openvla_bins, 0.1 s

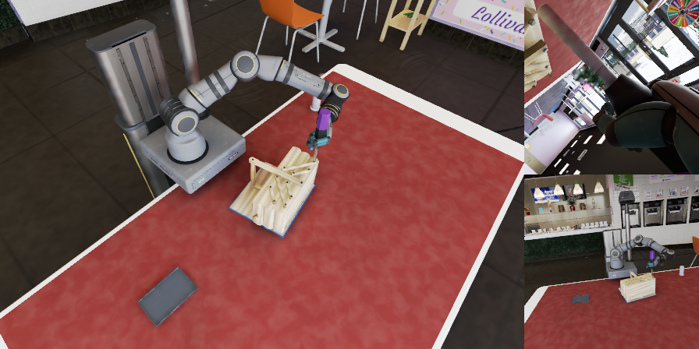R 129 -96 927, -88 41 -22, 47 74 -48, 0, tips 31 55 86, 16 29 61, 5 28 60. Base. Camera 946, 1 -61 -79

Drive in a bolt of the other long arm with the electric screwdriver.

121 140 118 128 128 128 0 128 128 128 128 128 128 128 128 128 128 128 128
